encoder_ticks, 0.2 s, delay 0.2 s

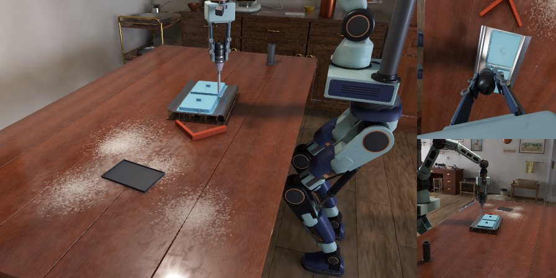R joints 2 24 28 99 -13 60 -93, 485 162 210, 0 -1 -100, 83 55 0, 36. Torso joints 307. Base. Camera 98 1337 554, 30 -82 -49, -94 -34 0
2075,2325,2370,3175,1897,2733,994,36,307,0,0,2048

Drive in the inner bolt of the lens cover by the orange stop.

2051,2314,2339,3159,1919,2754,1141,26,307,0,0,2048
